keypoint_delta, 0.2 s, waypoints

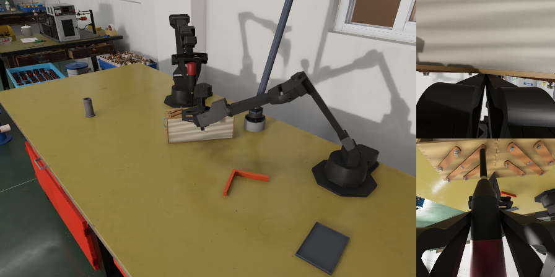R -63 404 1179, 13 68 -72, 98 0 18, 36. L -28 529 1125, -7 31 95, -100 1 -7, 0. Camera 664, 0 50 86, 100 -1 0

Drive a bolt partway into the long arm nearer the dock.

R500500500510500502490500498 L500500500500500500500500500
